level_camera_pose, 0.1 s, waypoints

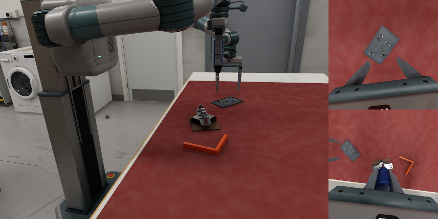R 207 207 990, 0 100 0, -28 0 -96, 34. L 326 418 1297, -1 100 0, -96 -1 27, 100. Base. Camera 488, -2 38 93, 100 6 0
R552552497500600500472500404034 L582605574499600500404499527100 B500500500

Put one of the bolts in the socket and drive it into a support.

R552551497500600500472500404024 L582605573500600501404500529060
